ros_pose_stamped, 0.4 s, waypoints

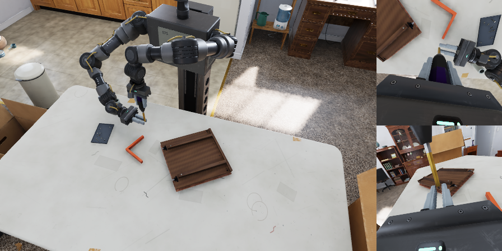R 469 -36 127, -1 100 -4, 100 1 0, 14. L 469 -27 269, 0 0 -100, 0 -100 0, 34. Base. Camera 1174 589 1166, -58 -28 -76, -45 89 1
right_pose: {position: {x: 0.4688, y: -0.0356, z: 0.1272}, orientation: {x: -0.508, y: -0.511, z: -0.489, w: 0.492}}
right_gripper: {position: 0.0139}
left_pose: {position: {x: 0.4693, y: -0.0267, z: 0.2690}, orientation: {x: -1.000, y: 0.002, z: -0.001, w: 0.002}}
left_gripper: {position: 0.0336}
base: {forward: 0.0000, left: 0.0000, turn_left: 0.000}

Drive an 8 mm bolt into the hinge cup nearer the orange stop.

right_pose: {position: {x: 0.4687, y: -0.0473, z: 0.1270}, orientation: {x: -0.508, y: -0.511, z: -0.489, w: 0.492}}
left_pose: {position: {x: 0.4692, y: -0.0267, z: 0.2704}, orientation: {x: -1.000, y: 0.003, z: -0.001, w: 0.002}}
left_gripper: {position: 0.0003}
